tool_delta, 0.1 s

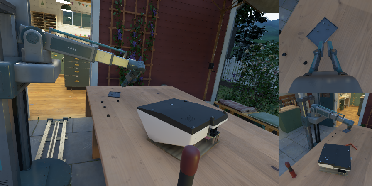R -95 298 1281, -50 73 48, 69 0 72, 11. Base. Camera 1163, 3 26 96, 100 -10 0

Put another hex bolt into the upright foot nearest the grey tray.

R521502549488511511500 B500500500
